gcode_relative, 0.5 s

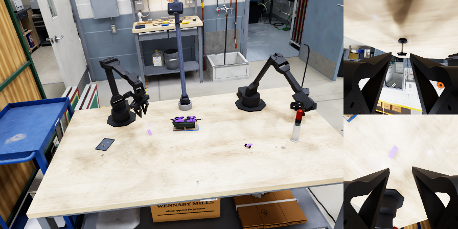R 300 -291 162, -1 -1 -100, 83 -55 0, 40. L 234 743 43, -81 23 -55, -27 -96 0, 32. Camera 1719 -132 1003, -85 1 -52, 7 99 -9

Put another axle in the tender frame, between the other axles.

T2 G91 G1 X-3.9 Y-1.4 Z-3.5 A-0.4 B0.3 C-0.3 S32.3
